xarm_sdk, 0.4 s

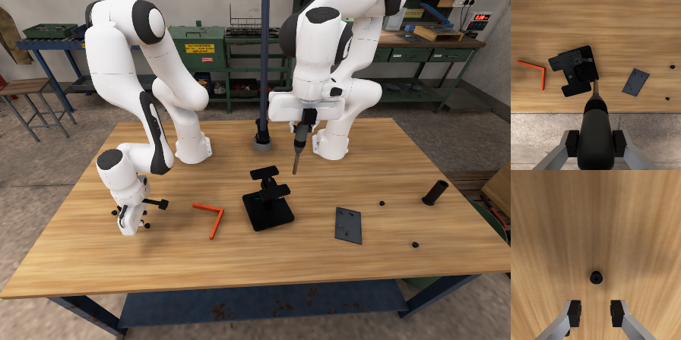R 483 -477 65, 0 0 -100, 100 1 0, 32. L 430 69 398, -1 1 -100, -1 100 1, 36. Camera 991 -105 770, -72 5 -69, 6 100 1
right.set_servo_cartesian([482.7, -476.9, 65.0, 179.9, 0.1, 90.4])
right.set_gripper_position(341)
left.set_servo_cartesian([430.5, 68.9, 397.6, 179.5, -0.3, -179.7])
left.set_gripper_position(380)

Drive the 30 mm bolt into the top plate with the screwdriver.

right.set_servo_cartesian([482.8, -476.9, 65.0, 180.0, 0.1, 90.4])
left.set_servo_cartesian([432.8, -4.5, 390.9, 179.8, -0.2, -179.8])
left.set_gripper_position(274)
